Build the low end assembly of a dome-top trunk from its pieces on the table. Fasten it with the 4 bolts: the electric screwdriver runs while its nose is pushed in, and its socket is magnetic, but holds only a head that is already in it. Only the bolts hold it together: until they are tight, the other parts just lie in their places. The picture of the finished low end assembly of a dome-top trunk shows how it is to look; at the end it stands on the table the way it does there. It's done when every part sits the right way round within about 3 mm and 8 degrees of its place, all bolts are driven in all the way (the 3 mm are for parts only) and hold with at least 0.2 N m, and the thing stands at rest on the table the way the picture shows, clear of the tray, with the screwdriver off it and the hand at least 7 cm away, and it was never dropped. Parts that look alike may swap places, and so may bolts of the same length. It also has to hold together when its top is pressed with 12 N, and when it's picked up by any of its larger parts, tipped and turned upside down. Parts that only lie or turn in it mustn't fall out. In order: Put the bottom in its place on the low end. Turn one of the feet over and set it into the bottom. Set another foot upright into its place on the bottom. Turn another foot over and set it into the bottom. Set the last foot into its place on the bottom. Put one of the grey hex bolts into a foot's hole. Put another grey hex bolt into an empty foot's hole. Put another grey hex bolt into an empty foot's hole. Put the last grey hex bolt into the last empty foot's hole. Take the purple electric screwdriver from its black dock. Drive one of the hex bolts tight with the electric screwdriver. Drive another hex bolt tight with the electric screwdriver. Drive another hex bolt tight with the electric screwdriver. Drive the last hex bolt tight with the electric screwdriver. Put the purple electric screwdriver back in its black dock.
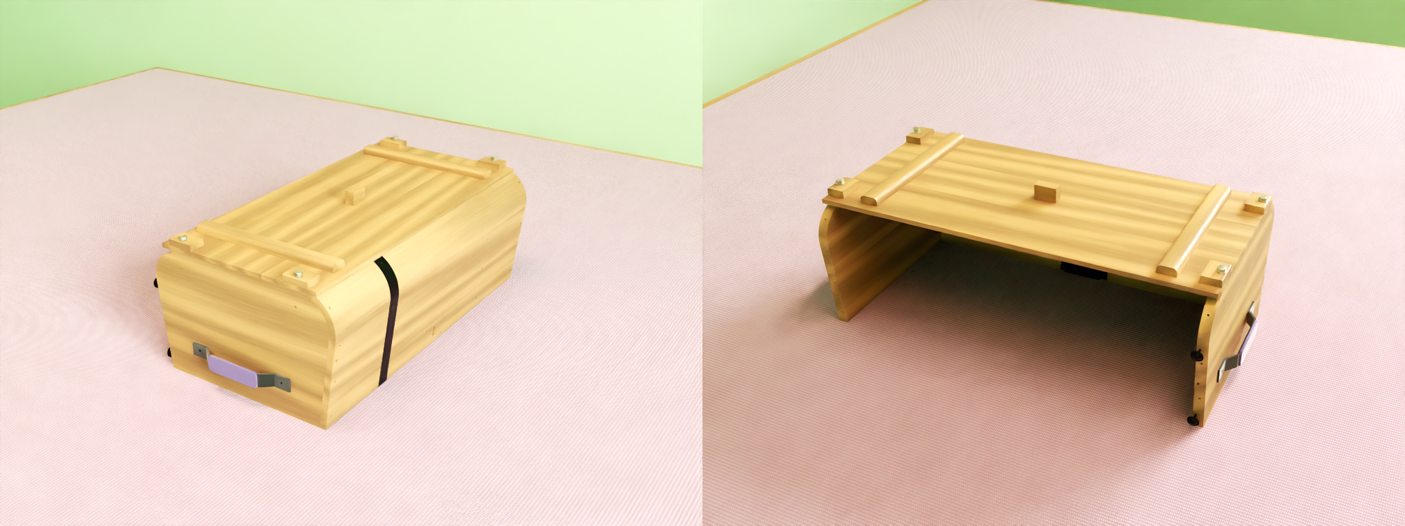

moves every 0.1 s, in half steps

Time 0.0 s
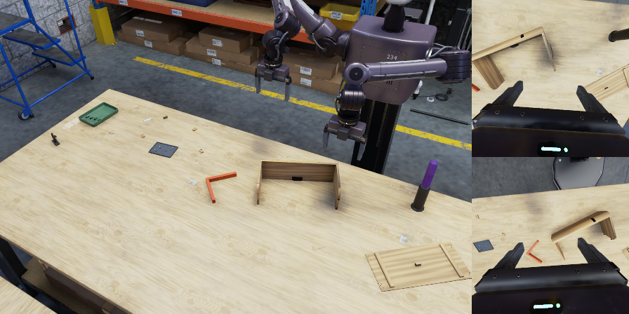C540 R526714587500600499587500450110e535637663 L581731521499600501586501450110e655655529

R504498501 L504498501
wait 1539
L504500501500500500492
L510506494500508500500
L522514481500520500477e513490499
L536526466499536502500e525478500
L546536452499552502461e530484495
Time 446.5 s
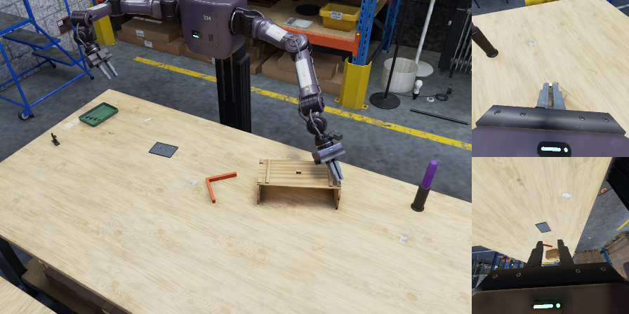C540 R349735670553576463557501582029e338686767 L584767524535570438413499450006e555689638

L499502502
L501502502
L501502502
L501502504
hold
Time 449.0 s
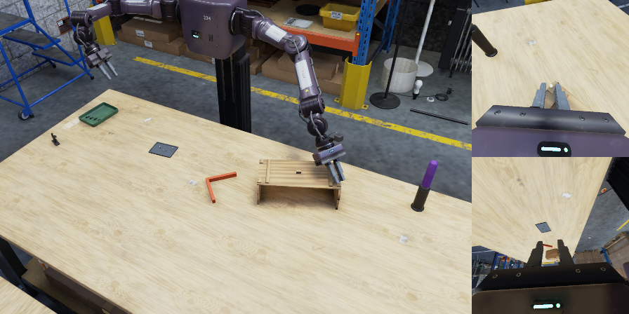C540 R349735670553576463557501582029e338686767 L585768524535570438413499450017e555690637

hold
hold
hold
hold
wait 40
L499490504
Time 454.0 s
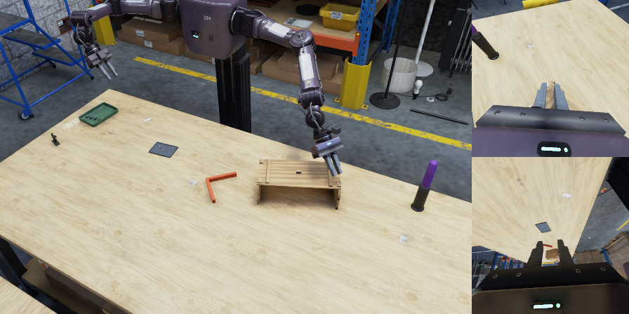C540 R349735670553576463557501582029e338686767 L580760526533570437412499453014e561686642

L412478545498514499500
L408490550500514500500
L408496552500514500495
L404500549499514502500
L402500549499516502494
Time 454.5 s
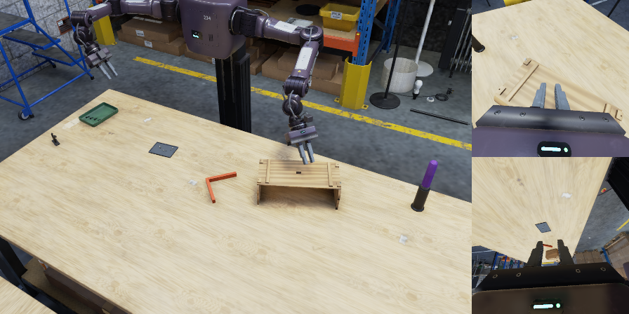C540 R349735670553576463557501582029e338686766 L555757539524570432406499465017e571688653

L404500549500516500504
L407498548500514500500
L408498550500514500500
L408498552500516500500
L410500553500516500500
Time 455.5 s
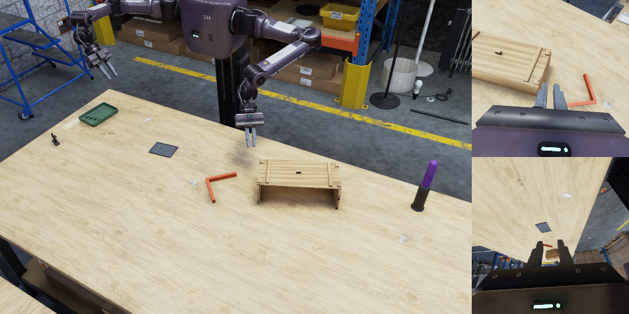C540 R349735670553576463557500582029e338685767 L502757567504569428400498492011e567686648

L403502553500516500500
L401492555498516499500
L405496556500514500500
L410504553500514500500
L413504548500514500500e428488452
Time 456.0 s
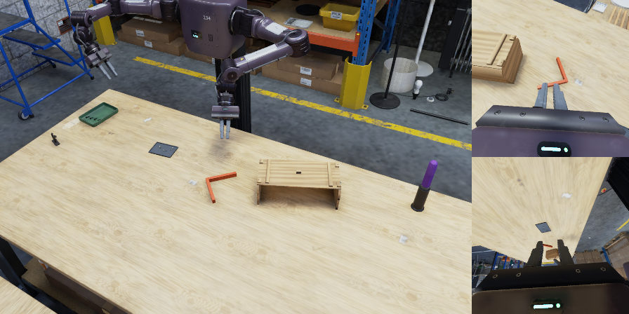C540 R349735670553576462557501582029e338686767 L475758582494569428400498507011e552683635

Re500500494 L413508548500516500500
L409514549499516502500e412496458
Re500508494 L410520551500514500500
L410518551498514499500
L412530551498514499500
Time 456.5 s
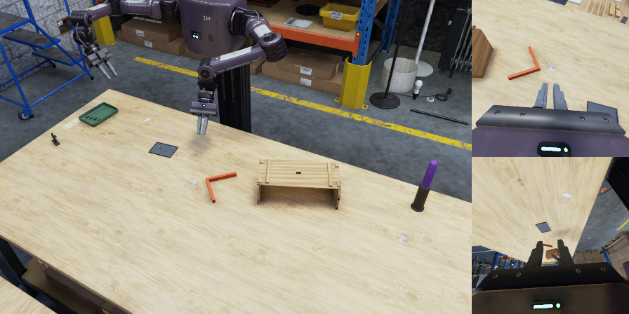C540 R349735670553576462557501582029e338686767 L450762596483568429402498521011e527682624

L417542551500514500500
L417546549499516502500
L424556546499516502500
L429560541500514500500
L428560539500514500500
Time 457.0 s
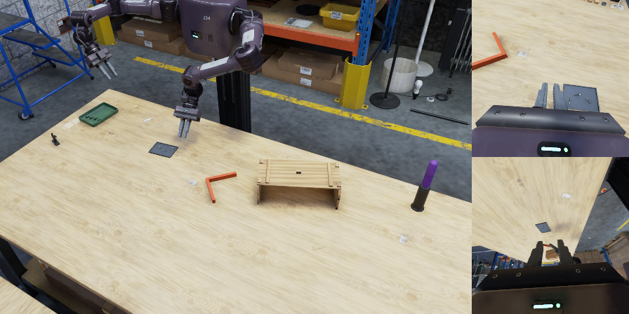C540 R349735670553576462557501582029e338686767 L427777608474568432406499534011e504692622

L433558534499514502500
L447556528498514501500
L465548522500510500500
L486536513500506500500
L499522504
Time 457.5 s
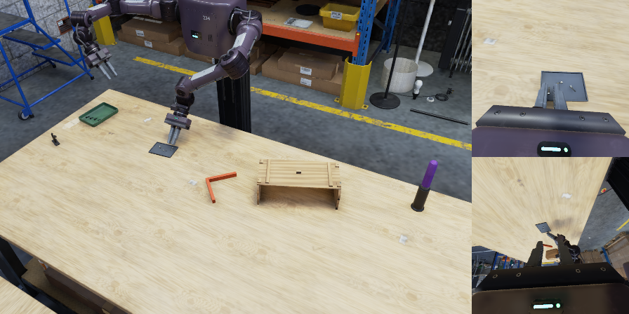C540 R349735671553576462557501582029e338686767 L414791615467567434410499543011e491698625

hold
L502500501
hold
hold
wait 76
L502502501
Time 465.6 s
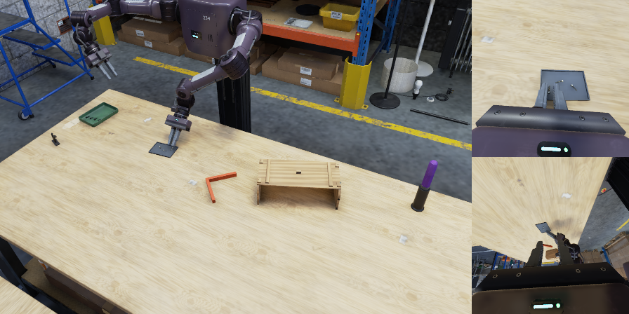C540 R349735670553576462557501582029e338686767 L414793615467567434410499544011e491699625

L502510499502502501500
L505510497502504501500e492488500
Re500500494 L503504497
hold
hold
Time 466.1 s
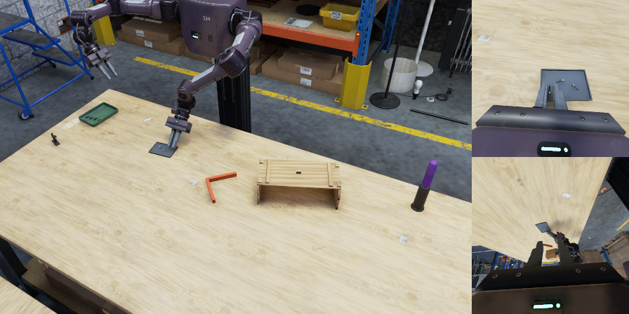C540 R349735670553576462557501582029e338686767 L414795615466568435411498545011e490697625

hold
hold
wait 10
L503502503
L505508503498500499489
hold
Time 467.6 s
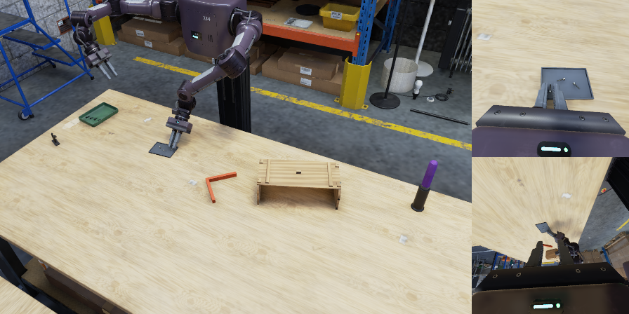C540 R349735670553576462557501582029e338686767 L415796615466568435411499545011e489697626

L503502503
hold
hold
L502498501
hold
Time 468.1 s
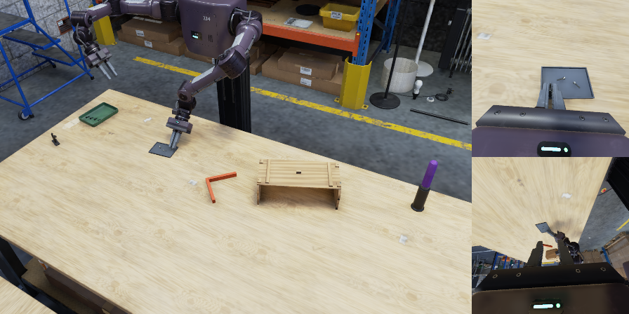C540 R349735670553576462557501582029e338686767 L415796615466567434411499545006e489698626

hold
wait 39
L502496501
L502486501
L506474502503496503500
L514466504513488505500
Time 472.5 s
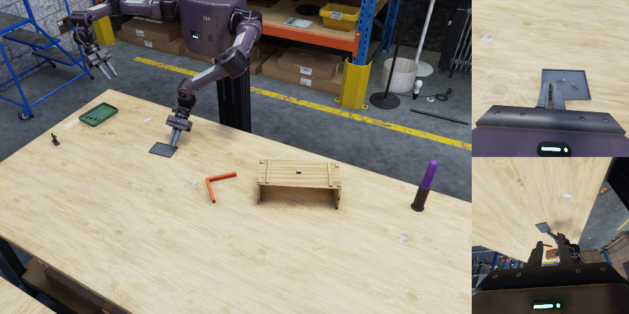C540 R349735670553576462557501582029e338686767 L415792615467569435410497543006e491697625

L526460505523480508500
L545452503532470512500
L559446503537464516500
L567448503541462517500
L571454504543460515500
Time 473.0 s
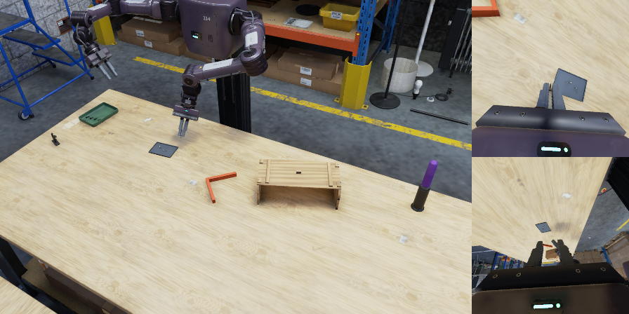C540 R349735670553576462557501582029e338686767 L429779616473584453404475509006e511694622

L571456504543460515500
L567456503542462515500
L561462505538466514500
L550468507530472512500
L536476505520482509500
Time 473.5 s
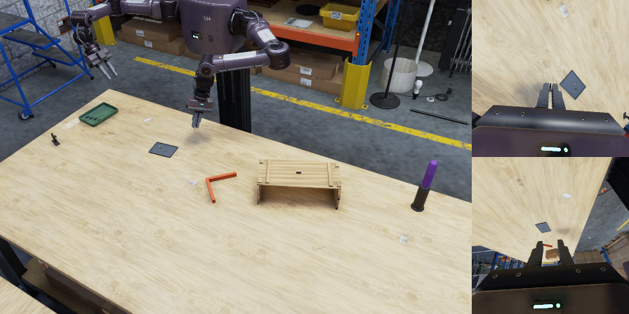C540 R349735670553576462557501582029e338686767 L444768617473593475411466470006e534691626

L524484502513488505500
L512490501
hold
hold
hold
L502500501
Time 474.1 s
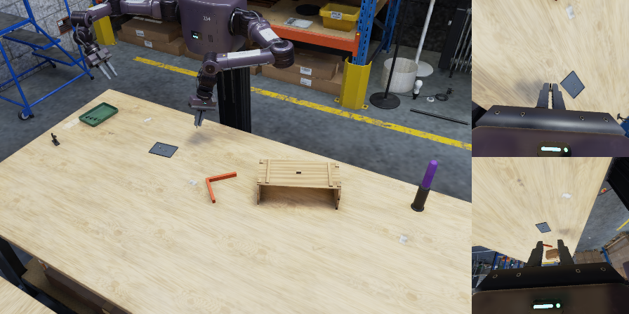C540 R349735670553576462557501582029e338686767 L446767617473593477413466465006e539690628

hold
L502500501502500501500
hold
hold
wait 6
B500501500
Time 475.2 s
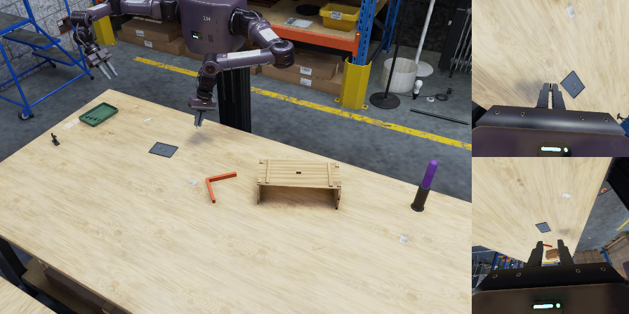C540 R349735670553576462557501582029e338686767 L446767617472594478413466465006e539690628

B501508504
B502521511
B502535518
B503546524
B504554528
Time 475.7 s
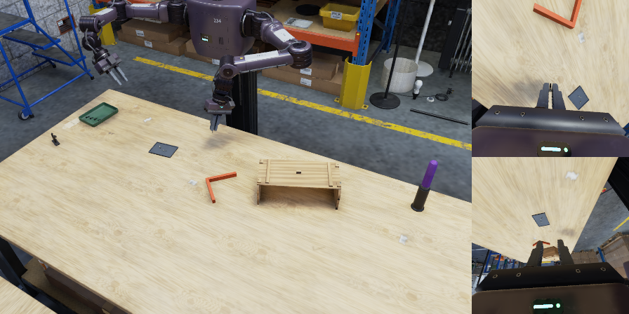C540 R364735657555576465553500585029e349686752 L464767608474594477415466460006e557690624

B504557529
B503556528
B503550526
B502541521
B502529515
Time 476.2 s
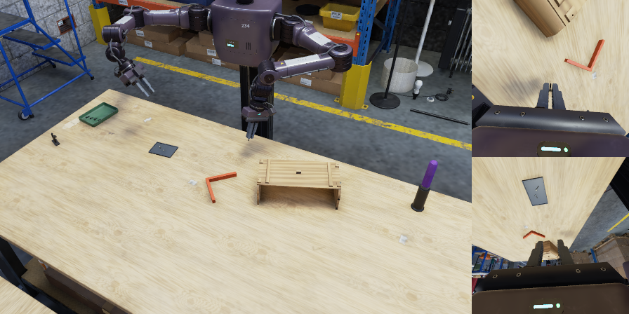C540 R399735631558576471544501590029e373686725 L503767593476594474419466452006e592690618

B501515508
B501508505
B504514508
B508528516
B511541525
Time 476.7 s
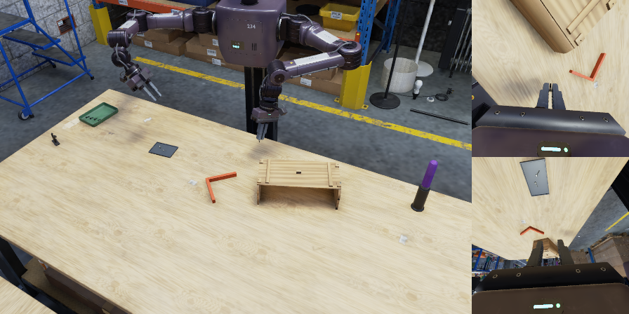C540 R411735620560575473540500592029e381686714 L517766587478594473421467448006e604690616

B512551531
B513556533
B513555531
B512549528
B510540523
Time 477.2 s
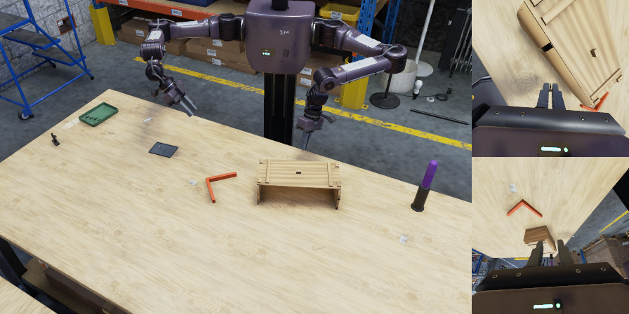C540 R451735592562576481529501596029e408686683 L560767572480594471428466439006e641690612

B507527517
B503513509
hold
L492496506499500498500
hold
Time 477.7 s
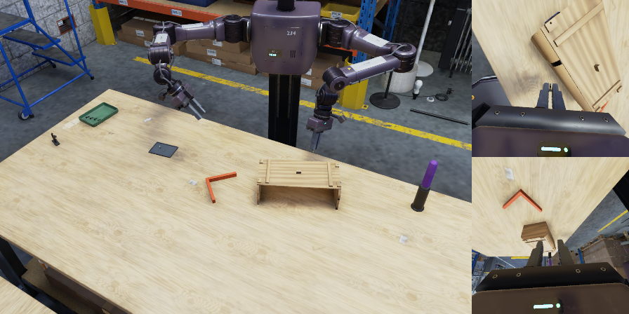C540 R457735589563576482527501596029e415686676 L567767571482594470429466438006e650690612

L504500499
hold
hold
hold
hold
